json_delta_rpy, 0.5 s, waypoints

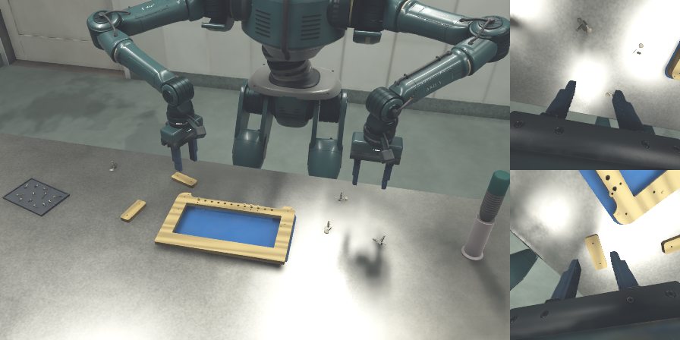R 399 -215 76, 0 0 -100, 91 -41 0, 46. L 428 265 116, 0 0 -100, 0 -100 0, 57. Base. Camera 1362 201 832, -77 -18 -61, -23 97 0

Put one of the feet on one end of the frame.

{"right": {"position": {"x": -4.5, "y": -10.4, "z": -21.5}, "rotation": {"roll": 0.1, "pitch": -0.2, "yaw": 2.4}}, "left": {"position": {"x": 0.2, "y": 0.1, "z": -0.2}}}
